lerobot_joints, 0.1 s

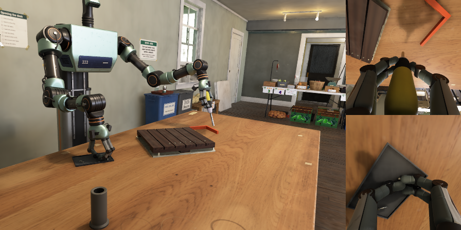R joints 22 10 78 13 -91 -20, 568 -303 762, 15 4 -99, 94 30 15, 0, tips 0 -5 128, 12 4 129, -12 3 128. L joints 46 14 67 16 -94 -96, 699 337 938, 35 -7 -93, 4 100 -6, 23, tips 0 20 145, 12 -18 146, -12 -21 146. Torso joints 704. Base. Camera 1344 -899 1168, -57 79 -21, 80 59 5
{"right_j1.pos": 21.7, "right_j2.pos": 10.4, "right_j3.pos": 77.7, "right_j4.pos": 12.7, "right_j5.pos": -91.0, "right_j6.pos": -19.6, "right_grip.pos": 0, "right_thumb_x.pos": 0.0, "right_thumb_y.pos": -4.9, "right_thumb_z.pos": 127.6, "right_index_x.pos": 11.5, "right_index_y.pos": 3.5, "right_index_z.pos": 128.7, "right_middle_x.pos": -11.5, "right_middle_y.pos": 2.7, "right_middle_z.pos": 127.9, "left_j1.pos": 46.0, "left_j2.pos": 14.0, "left_j3.pos": 67.3, "left_j4.pos": 16.2, "left_j5.pos": -93.5, "left_j6.pos": -96.2, "left_grip.pos": 18, "left_thumb_x.pos": 0.0, "left_thumb_y.pos": 20.4, "left_thumb_z.pos": 144.9, "left_index_x.pos": 11.5, "left_index_y.pos": -17.9, "left_index_z.pos": 146.0, "left_middle_x.pos": -11.5, "left_middle_y.pos": -21.3, "left_middle_z.pos": 145.8, "t1.pos": 703.9, "forward.pos": 0.0, "left.pos": 0.0, "turn_left.pos": 0.0}

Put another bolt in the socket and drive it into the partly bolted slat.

{"right_j1.pos": 21.7, "right_j2.pos": 10.4, "right_j3.pos": 77.7, "right_j4.pos": 12.7, "right_j5.pos": -90.9, "right_j6.pos": -19.6, "right_grip.pos": 0, "right_thumb_x.pos": 0.0, "right_thumb_y.pos": -2.9, "right_thumb_z.pos": 126.6, "right_index_x.pos": 11.5, "right_index_y.pos": 1.5, "right_index_z.pos": 128.7, "right_middle_x.pos": -11.5, "right_middle_y.pos": 2.7, "right_middle_z.pos": 128.9, "left_j1.pos": 46.0, "left_j2.pos": 14.0, "left_j3.pos": 67.5, "left_j4.pos": 16.2, "left_j5.pos": -93.7, "left_j6.pos": -96.1, "left_grip.pos": 6, "left_thumb_x.pos": 0.0, "left_thumb_y.pos": -0.2, "left_thumb_z.pos": 136.0, "left_index_x.pos": 11.5, "left_index_y.pos": -1.9, "left_index_z.pos": 139.9, "left_middle_x.pos": -11.5, "left_middle_y.pos": -3.8, "left_middle_z.pos": 139.8, "t1.pos": 703.9, "forward.pos": 0.1, "left.pos": 0.0, "turn_left.pos": 0.0}
